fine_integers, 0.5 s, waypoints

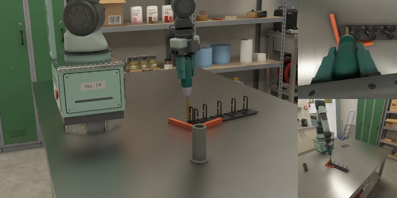R 311 -127 181, 5 1 -100, 92 38 5, 36. Camera -203 -1332 449, 29 92 -26, 95 -31 -3
31135,-12664,18141,17236,25848,568,3581

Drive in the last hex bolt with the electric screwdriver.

31089,-12499,17695,17237,25847,580,2574
